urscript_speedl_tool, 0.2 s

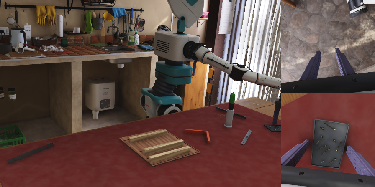R 883 685 1702, 0 100 0, 5 0 -100, 114. L 464 590 2565, 0 100 1, -97 0 -25, 43. Base. Camera 702, 2 29 96, 100 -5 0

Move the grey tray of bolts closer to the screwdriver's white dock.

speedl(in_tool([0.000, 0.000, 0.010, 0.00, 0.00, 0.00]), a=5) # right
rq_move(28) # right
speedl(in_tool([0.000, 0.000, 0.000, 0.00, 0.00, 0.00]), a=5) # left
rq_move(168) # left
set_base([0.000, 0.000, 0.00])
